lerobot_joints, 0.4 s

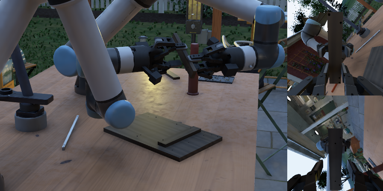R joints 38 33 126 249 94 120, 463 52 1013, 82 57 0, -29 41 -86, 60. L joints 8 46 62 18 46 -60, 514 50 994, -82 -57 1, -29 41 -86, 29. Camera 687 -1263 1324, -23 92 -31, 97 24 0
{"right_j1.pos": 38.4, "right_j2.pos": 33.0, "right_j3.pos": 126.5, "right_j4.pos": 249.5, "right_j5.pos": 93.6, "right_j6.pos": 120.2, "right_grip.pos": 70, "left_j1.pos": 8.3, "left_j2.pos": 46.4, "left_j3.pos": 62.3, "left_j4.pos": 18.3, "left_j5.pos": 46.4, "left_j6.pos": -60.1, "left_grip.pos": 34}

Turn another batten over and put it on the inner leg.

{"right_j1.pos": 38.4, "right_j2.pos": 33.0, "right_j3.pos": 126.5, "right_j4.pos": 249.5, "right_j5.pos": 93.6, "right_j6.pos": 120.2, "right_grip.pos": 24, "left_j1.pos": 8.3, "left_j2.pos": 46.4, "left_j3.pos": 62.3, "left_j4.pos": 18.2, "left_j5.pos": 46.4, "left_j6.pos": -60.1, "left_grip.pos": 18}
